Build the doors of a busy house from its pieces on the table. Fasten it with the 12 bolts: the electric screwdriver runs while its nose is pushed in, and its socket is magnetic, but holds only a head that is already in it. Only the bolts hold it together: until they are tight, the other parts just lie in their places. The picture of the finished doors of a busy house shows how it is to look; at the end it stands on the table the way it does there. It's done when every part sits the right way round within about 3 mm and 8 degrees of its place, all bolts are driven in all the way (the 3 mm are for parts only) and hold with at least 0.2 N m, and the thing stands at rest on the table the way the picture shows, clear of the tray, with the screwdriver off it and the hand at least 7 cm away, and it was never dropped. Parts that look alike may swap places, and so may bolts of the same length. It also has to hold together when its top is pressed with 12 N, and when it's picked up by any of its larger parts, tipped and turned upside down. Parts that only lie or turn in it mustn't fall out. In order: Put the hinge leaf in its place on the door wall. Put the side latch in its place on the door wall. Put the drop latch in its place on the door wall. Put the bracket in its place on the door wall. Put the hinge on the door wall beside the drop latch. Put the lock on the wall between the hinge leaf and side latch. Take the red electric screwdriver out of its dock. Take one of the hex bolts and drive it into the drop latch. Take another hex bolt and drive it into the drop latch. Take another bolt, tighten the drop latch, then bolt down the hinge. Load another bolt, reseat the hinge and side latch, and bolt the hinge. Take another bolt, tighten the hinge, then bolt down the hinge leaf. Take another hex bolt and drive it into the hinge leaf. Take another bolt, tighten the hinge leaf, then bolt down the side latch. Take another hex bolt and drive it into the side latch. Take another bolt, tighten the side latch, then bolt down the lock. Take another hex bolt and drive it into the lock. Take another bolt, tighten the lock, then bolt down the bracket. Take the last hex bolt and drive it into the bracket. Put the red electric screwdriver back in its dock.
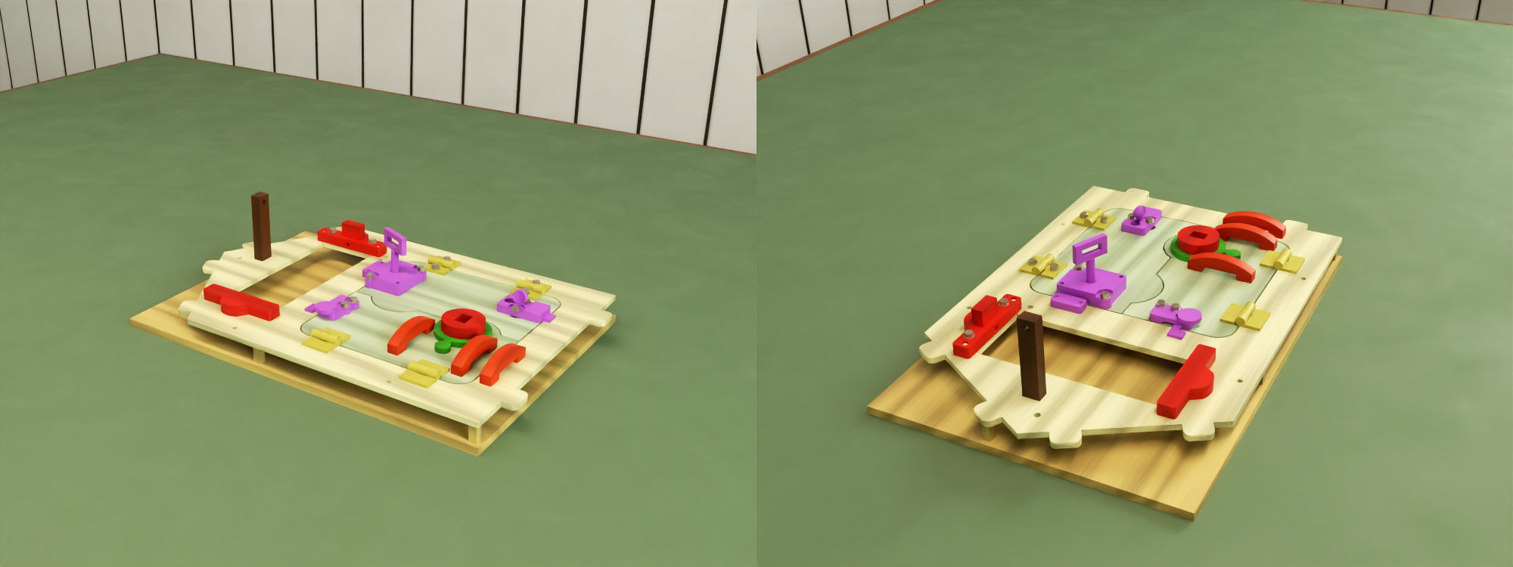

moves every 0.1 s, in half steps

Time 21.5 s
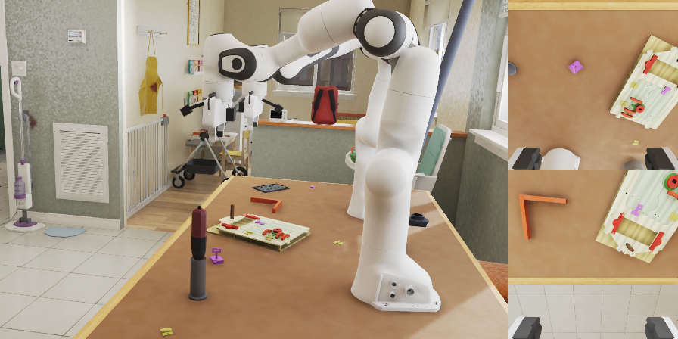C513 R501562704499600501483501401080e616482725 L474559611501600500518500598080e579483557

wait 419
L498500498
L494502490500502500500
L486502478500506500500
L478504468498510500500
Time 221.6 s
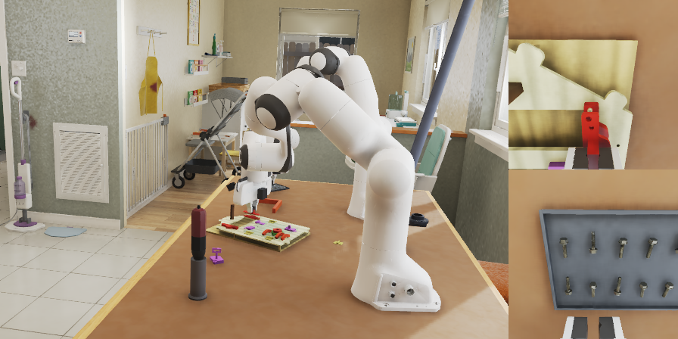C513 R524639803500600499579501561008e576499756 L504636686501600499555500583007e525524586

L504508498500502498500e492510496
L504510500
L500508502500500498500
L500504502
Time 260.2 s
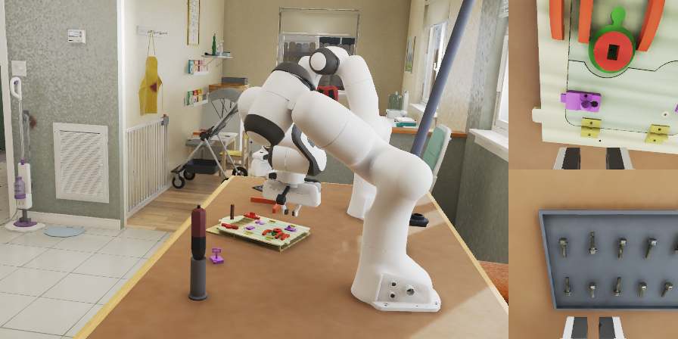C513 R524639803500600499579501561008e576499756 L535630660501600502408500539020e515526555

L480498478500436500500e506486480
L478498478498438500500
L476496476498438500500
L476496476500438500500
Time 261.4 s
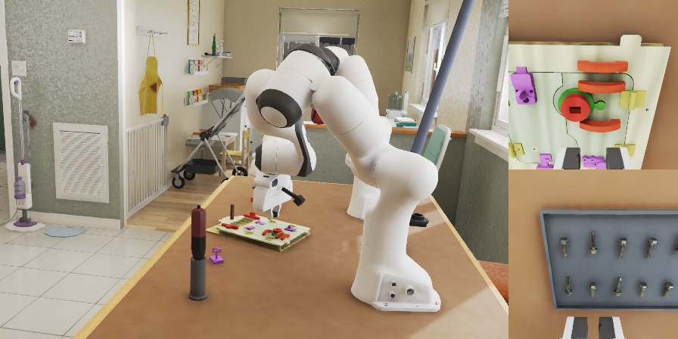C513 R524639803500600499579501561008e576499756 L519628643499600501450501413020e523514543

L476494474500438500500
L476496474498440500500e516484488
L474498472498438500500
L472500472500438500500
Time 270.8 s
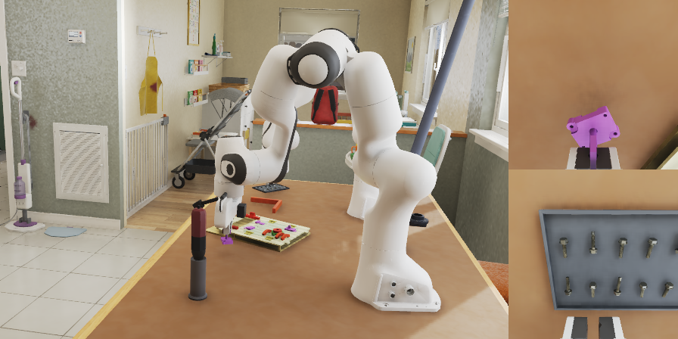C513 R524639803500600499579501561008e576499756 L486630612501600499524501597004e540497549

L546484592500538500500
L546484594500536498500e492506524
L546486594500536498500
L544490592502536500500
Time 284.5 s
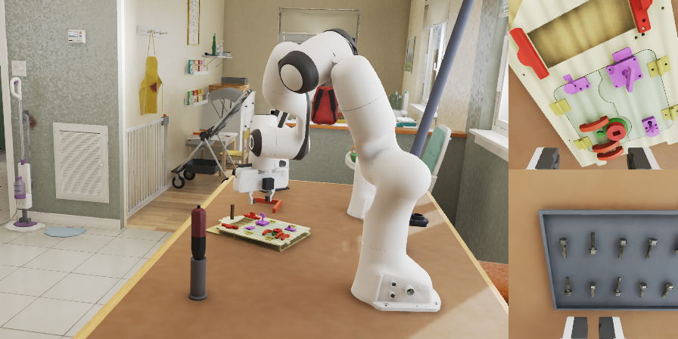C513 R524639803500600499579501561008e576499756 L509617651499600501585500552052e538499561

L464466404498496498500e548462440
L466468404
L468468402498498498500
L467468400498496498500e554474446
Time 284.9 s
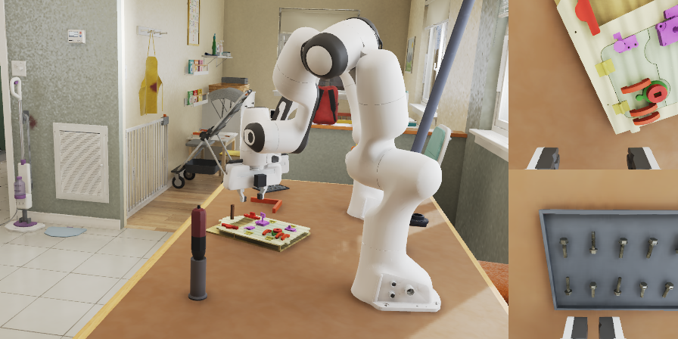C513 R524639803500600498579501561008e576499756 L502610631499600500584500554052e550491550

L465468400
L464468402
L466468404500498498500
L466470406500496498500
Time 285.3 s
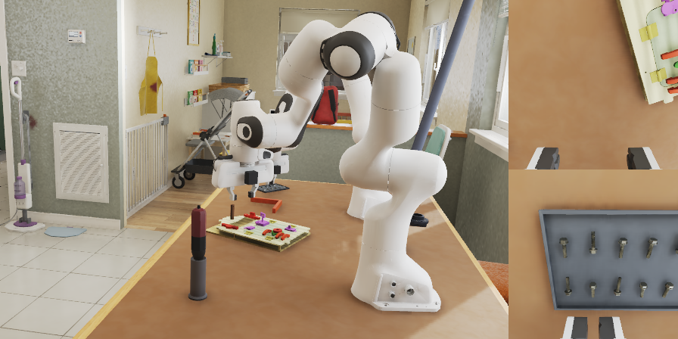C513 R524639803500600498579501561008e576499756 L495604612500600500583500555052e558490534

L468472406498496500500
L470470404498496500500
L469466400
L467464398498496498500
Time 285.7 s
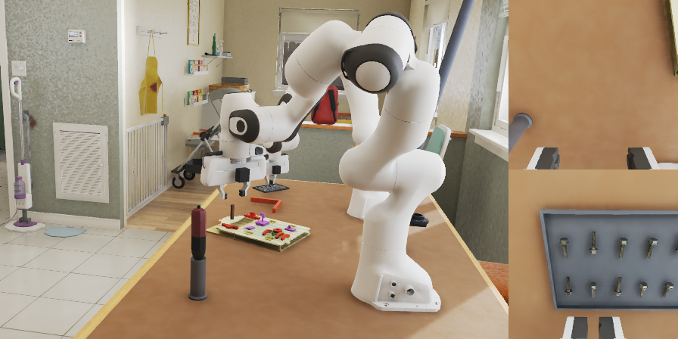C513 R524639803500600499579501561008e576499756 L488596589500600500582500557052e565493517

L465466398
L464466402
L464464406498496500500
L464464408
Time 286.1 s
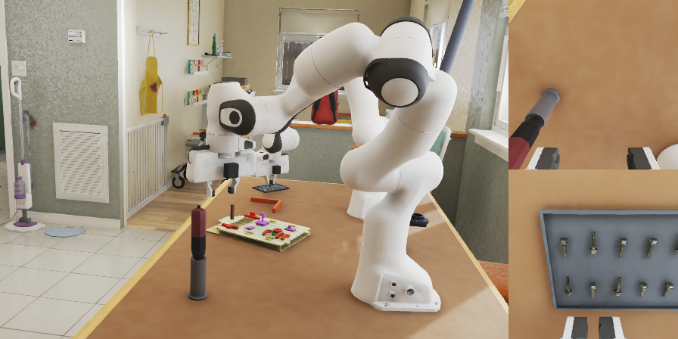C513 R524639803500600499579501561008e576499756 L480589568500600500581500559052e573498506

L464466410e526508480
L462466410500496500500
L466468412
L472474420
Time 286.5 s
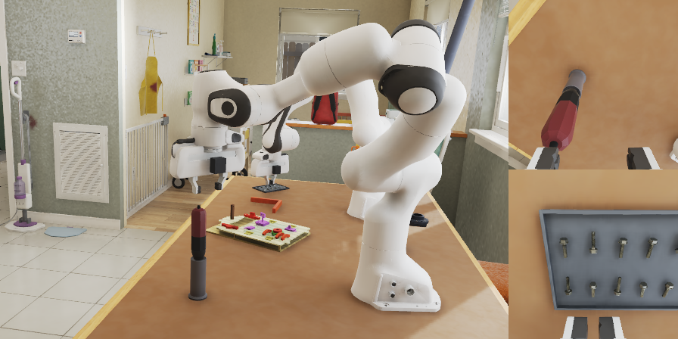C513 R524639803500600499579501561008e576499756 L473582549500600500580500560052e578500501

L478482434498498500500
L484492446
L488502460
L494516480
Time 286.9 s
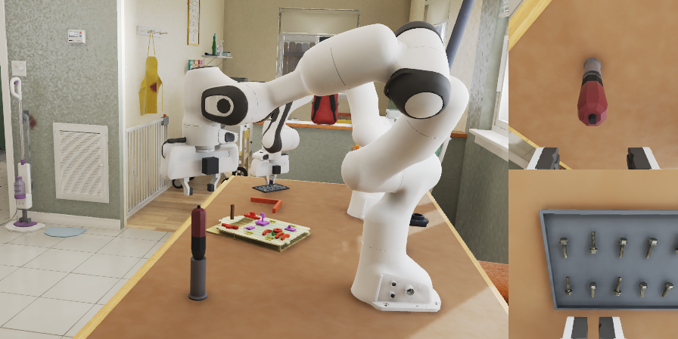C513 R524639803500600499579501561008e576499756 L470581539500600499579500561052e580502500

L498522494
L500520502
L500514502
hold
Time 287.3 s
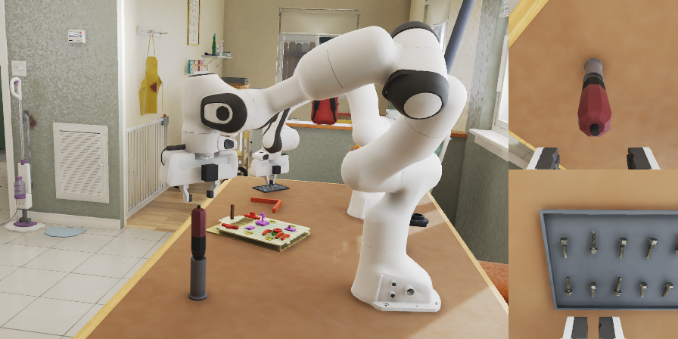C513 R524639803500600499579501561008e576499756 L470585539500600499579500561052e578502500

L500502500
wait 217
R500510500 L500510502498498498500
R500522500 L498524504496498496500
R500528500500502500500 L498536504494500496500
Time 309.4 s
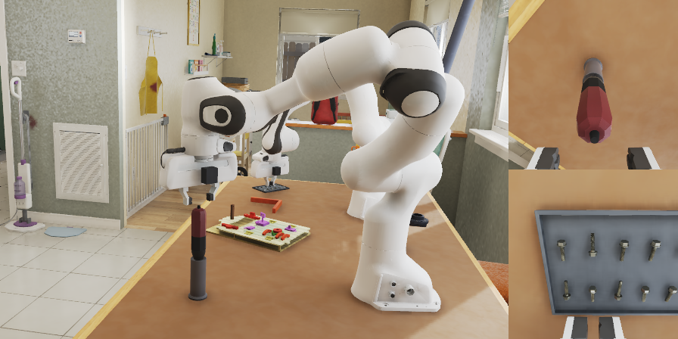C513 R524642803501600498579501561008e575500757 L470587539502600498579500562052e576501501

R498522500 L500542504494500498500
R500516500 L502540504
R500510500 L502534500
R500506500 L500528498
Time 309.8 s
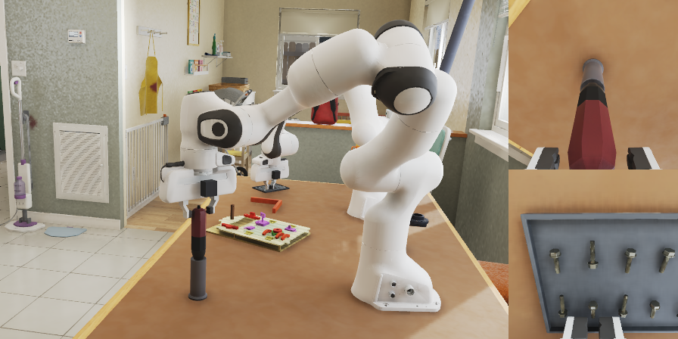C513 R524645803500600499580501561008e572503759 L470595540503600495578501562052e572501502

R500504500 L498522500500500500460
L500512500500502500460
R500502500 L500504498500500500460
L500500500500500500462
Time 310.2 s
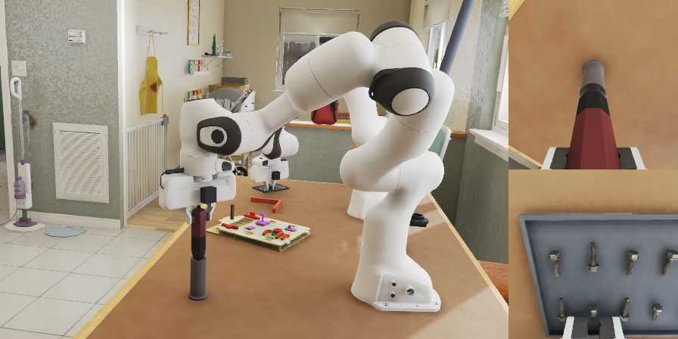C513 R524646803500600499580501561008e572503759 L470599539503600495579501562035e571501502

R500502500
R500502500
hold
R502502500
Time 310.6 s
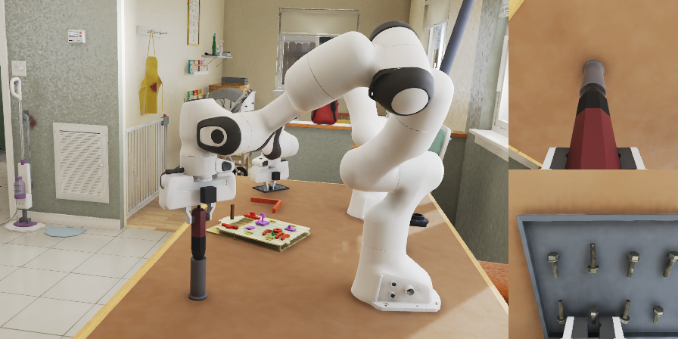C513 R524646803500600499580501561008e572503759 L470599540503600495579501562035e571501502

R502502498
R502504498
R500504500
hold
R500502502500500500491
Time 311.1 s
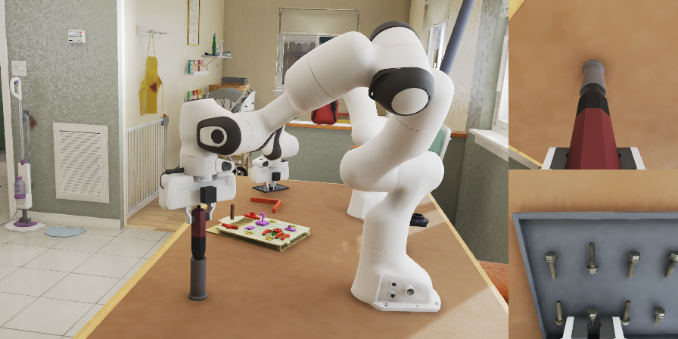C513 R524647803500600499580501560008e572504759 L470599540503600495579501562035e571501502

hold
R500502500
hold
hold
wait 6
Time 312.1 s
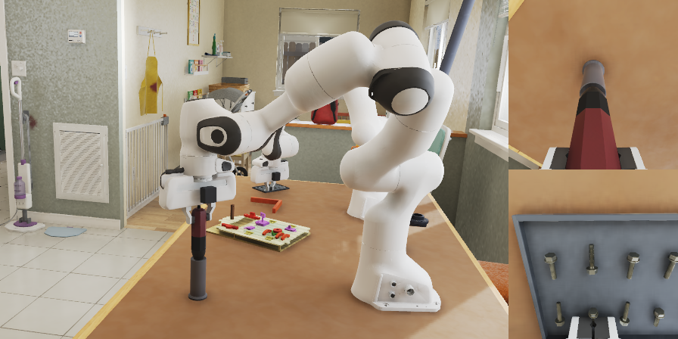C513 R524647803500600499580501560002e572504759 L470599540503600495579501562035e571501502

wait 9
R500500500
R500494500 L498494502
R500484500 L498490502
R498472498 L498484500
R496466494500502498500 L500482498
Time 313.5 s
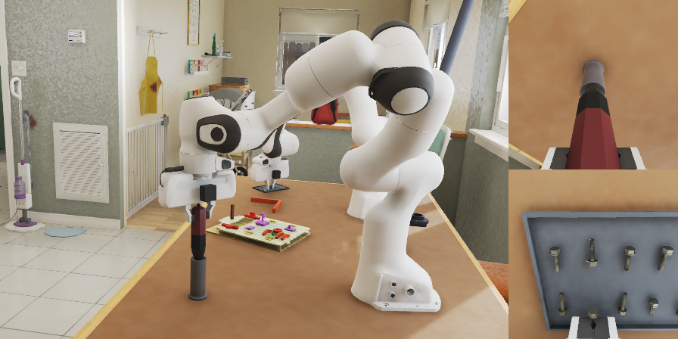C513 R524645803500600499580501560002e573502758 L469598540503600495579501562035e571501502

R492468480494512498500 L500482498
R488474464488526498500 L498482500
R488480460484540494500 L498480500
R488486460480552490500 L502478500
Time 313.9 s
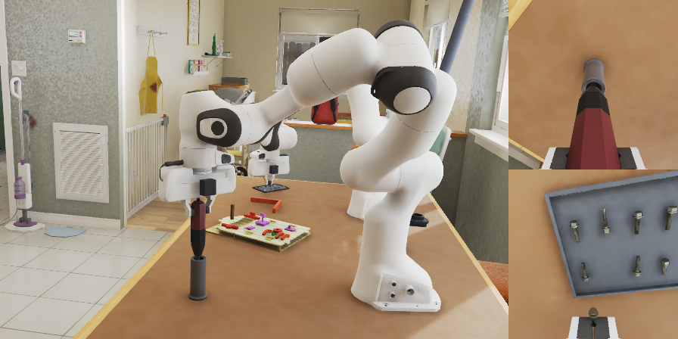C513 R522638797502600491590502544002e577498754 L469594540503600495579501562035e573500502

R488488458478558488500 L502466500
R488488452476558486500 L500450500
R486488450478556484500e494498486 L498430502
R486488448478554480500 L496414504
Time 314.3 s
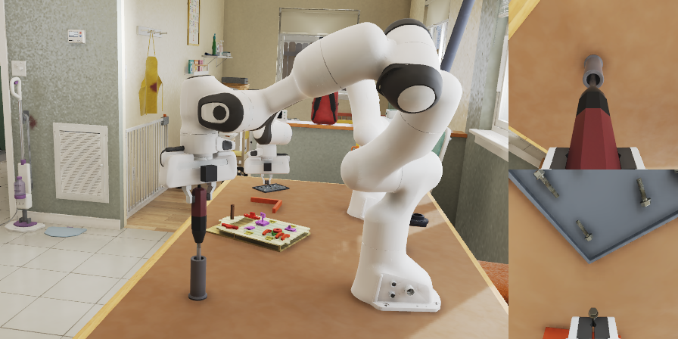C513 R519635787504596474600496501002e576497752 L470584540503600495579501562035e577500503

R484488444478554478500 L496408514
R484488446480554476500 L492410526
R482488448480552472500 L482436554500508500500
R482488448480552470500 L472466584500514500500
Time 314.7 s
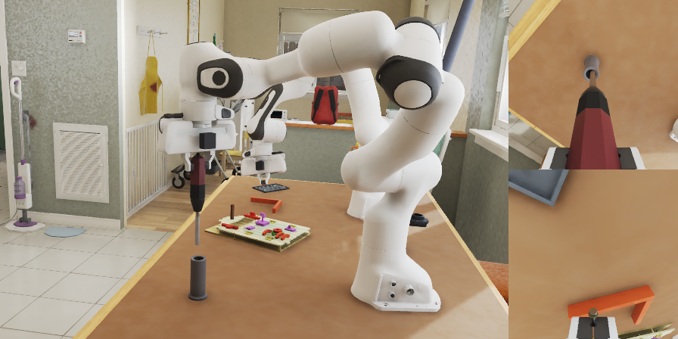C513 R516633775507590457589475463002e575497750 L467566546503600495580501560035e577498505

R484488446480550468500 L464486598500518500500
R484486446480550468500 L460490596500516500500
R484486446482548466500 L462494594502514500500
R484486446482546462500 L466496596502516502500
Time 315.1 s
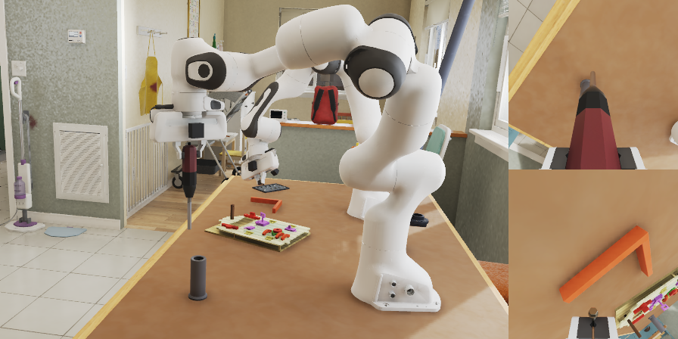C513 R512630763509581442560449438002e573498749 L460564566503600495587500550035e564495514

R482486446482544460500 L470496596502516502500
R484486448482544458500 L477494600500516502500
R484486448482542456500 L491494602500516500500
R484486450482540454500 L507496602502516500500
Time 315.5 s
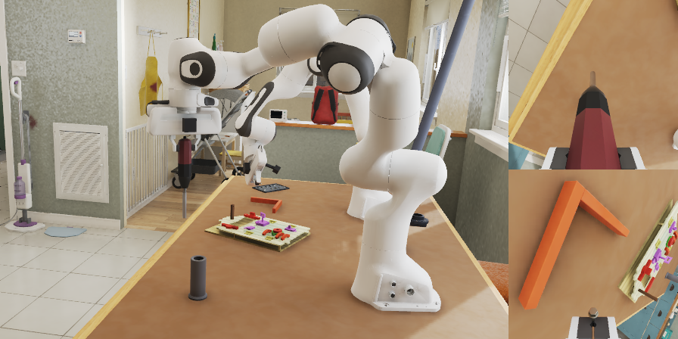C513 R509627752512569429517428433002e570500748 L455564588502600495592500539035e553495525

R482486450484536452500 L523496600502516502500
R484486450484534452500 L536492598502516502500
R484486450484532450500 L544490596502516500500
R484486450484532448500 L546490594502514500500
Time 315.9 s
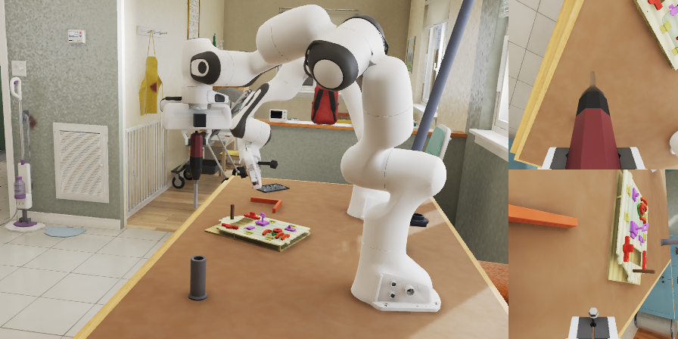C513 R506624742514557419477423441002e566503748 L460563607501600496596500529035e550494532

R482484450484530446500 L546490594500514500500
R482484450484526446500 L548490594500516500500
R484484448486524444500 L548490592502516500500
R486486446486522444500 L548492592502516500500
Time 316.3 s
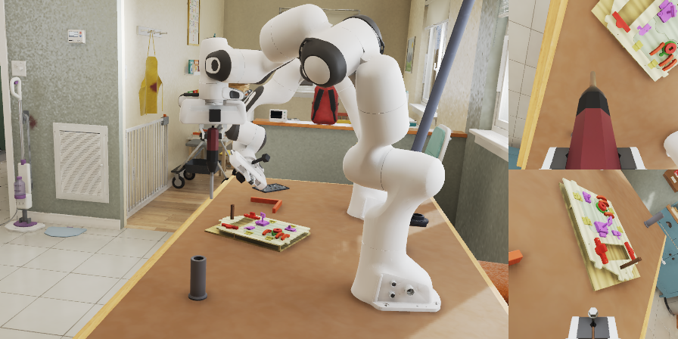C513 R502621730517539410431439461002e562507747 L472561629501600497599500517035e548493540

R486486450484520442500 L544494590502514500500
R486490452484516442500 L540496588502514500500
R486492454486514442500e474526492 L538496588502516500500e476512540
R488494456486512442500 L540494590502516500500
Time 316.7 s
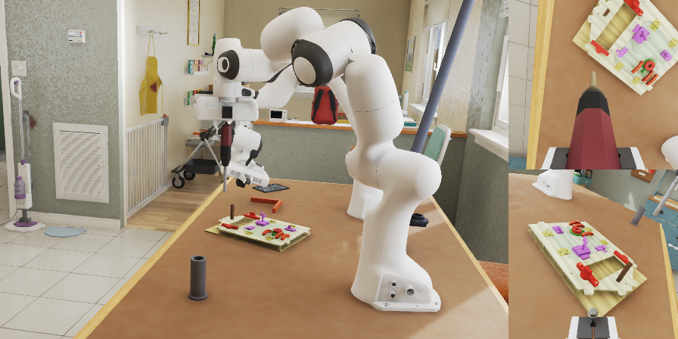C513 R499618719518522404407473476002e557511746 L481561649501600498600499505035e544495549

R490494460488508450500 L542494592502514502500
R492492460490504464500 L542492596502516502500
R496492458494502480500 L542494598500516500500e470526558
R498496460 L542494598500514500500
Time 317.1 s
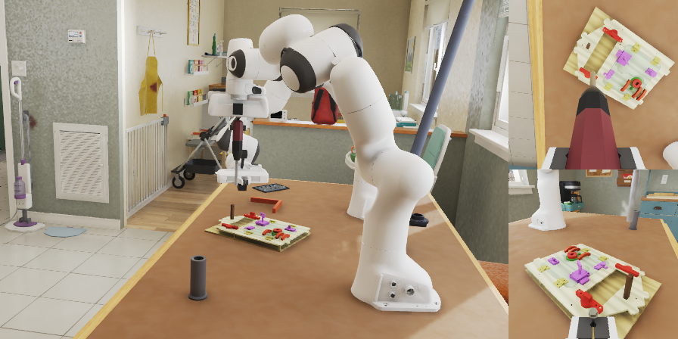C513 R497616710519510402402500481002e555514745 L490560669501600498600499494035e538499561

R500498466 L540496596502514502500
R502500472 L534494592504516502500
R504500480 L524494580502512502500
R504502484 L518494572502508500500
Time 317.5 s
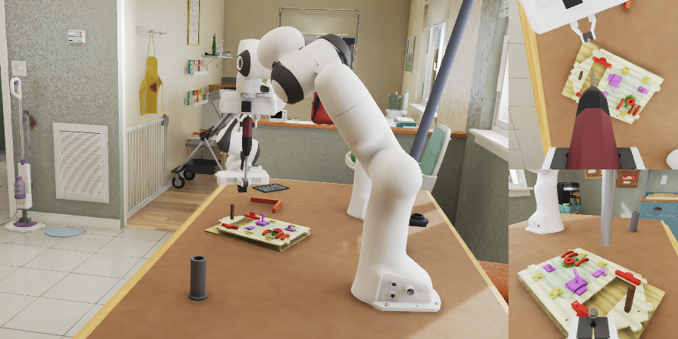C513 R497616704518510402402500481002e555513742 L497559687500600499599500484035e535506576

L510494560
L500496546500502502500
L494494536
L496496530
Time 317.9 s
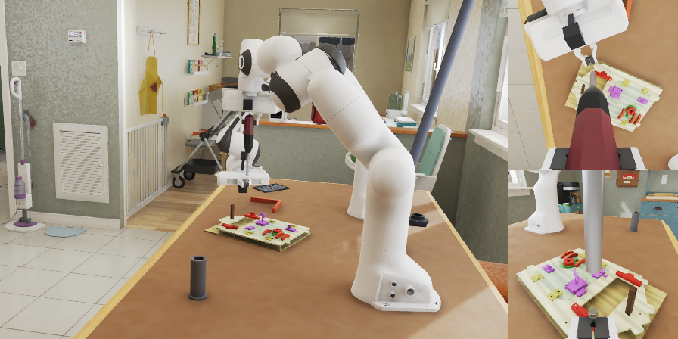C513 R498616703518510402402500482002e555513742 L498559700500600499598500482035e535512587

L496496522
L498498514
L498496508
hold
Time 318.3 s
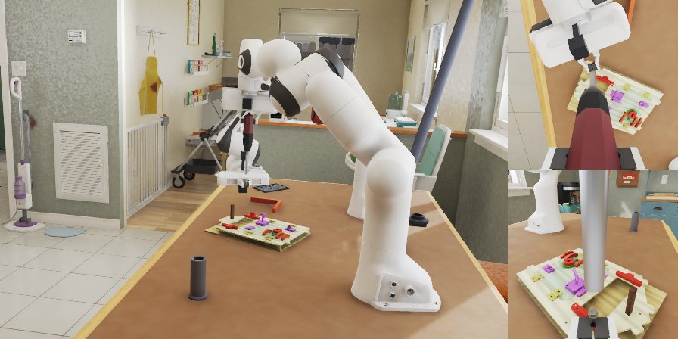C513 R498616703518510402402500481002e555513742 L497558703499600499598500482035e535514591

hold
hold
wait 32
Le512488502
Le526480506
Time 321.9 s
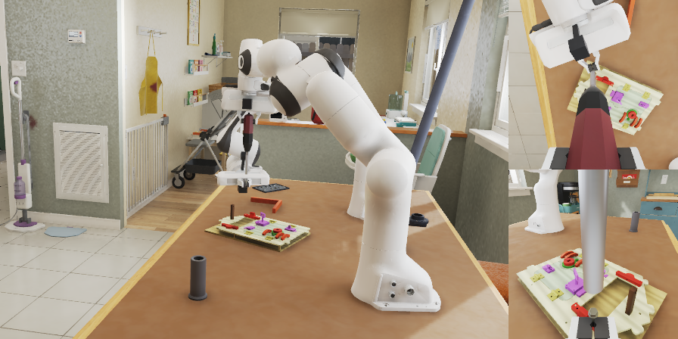C513 R498616703518510402402500481002e555513742 L497559703500600499598500482035e536513591

Le530476508
Le530480508
L500496498500500500500e530482508
Le530484508
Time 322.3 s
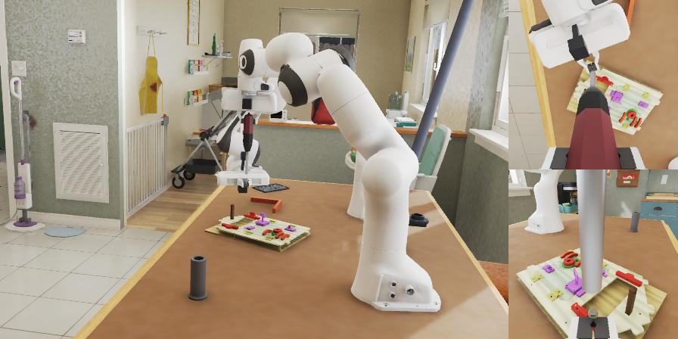C513 R498616703518510402402500481002e555513742 L497558703500600499598500482035e542509593

Le528486508
hold
hold
hold
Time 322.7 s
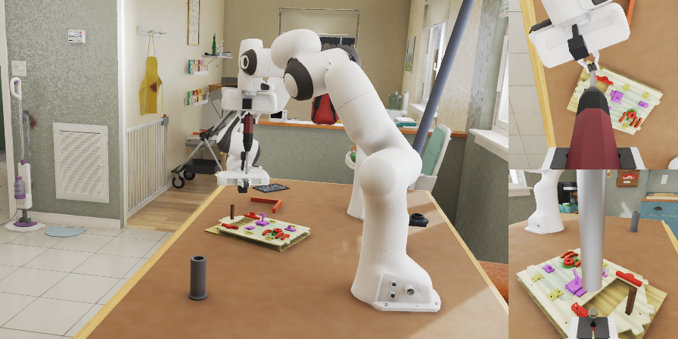C513 R498616703518510402402500481002e555513742 L497558703500600499598500482035e546508594

hold
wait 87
L500506498
L502516496
L502520494
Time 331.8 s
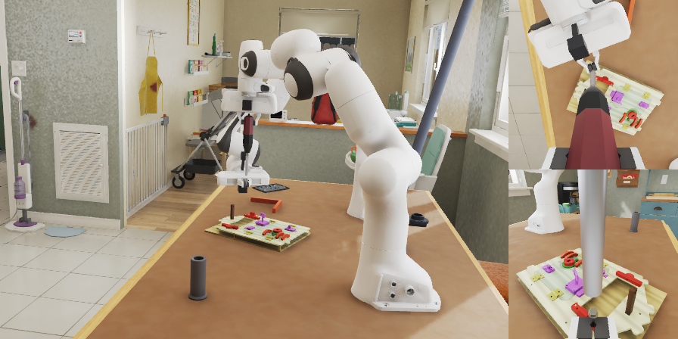C513 R498616703518510402402500481002e555513742 L497560703500600499598500482035e546507593

L500516496
L500512498
R500498500 L500510500
L498506500
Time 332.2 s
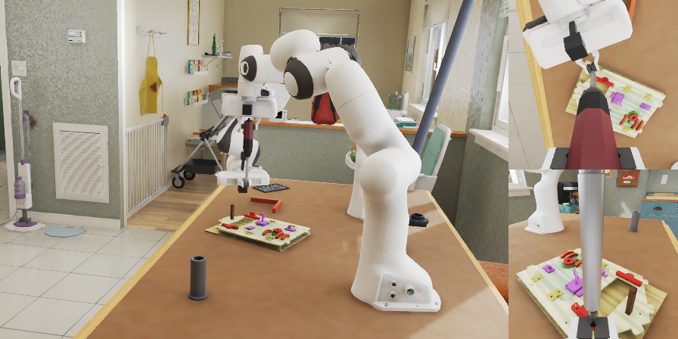C513 R498616703518510402402500481002e555513742 L498564702500600499598500482035e545507593

L498504500
L500502500
L500502500
L500502500
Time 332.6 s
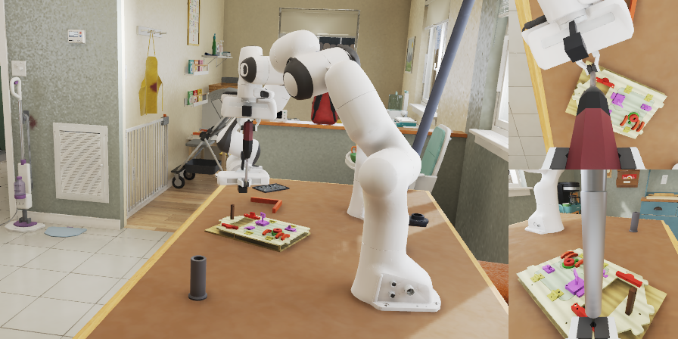C513 R498616703518510402402500481002e555513742 L497565702500600499598500482035e545507593

L500504500
L502504500
L500506498
L500506498
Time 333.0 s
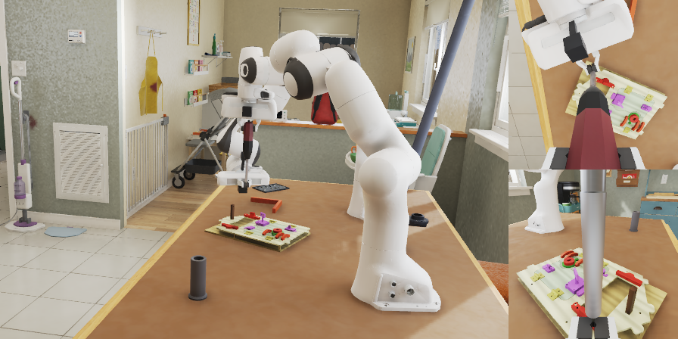C513 R498617703518510402402500481002e555513742 L498565702499600499598500482035e545507593

L500508498
L500508500
L500510500
L498510500
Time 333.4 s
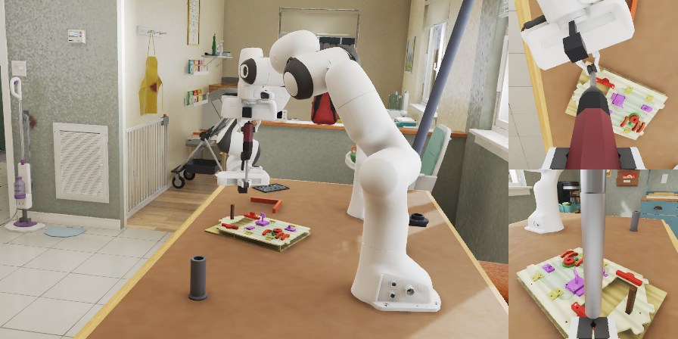C513 R498617703518510402402500482001e555513742 L498566702500600499598500482035e545507593

L498510500
L500508498
hold
hold
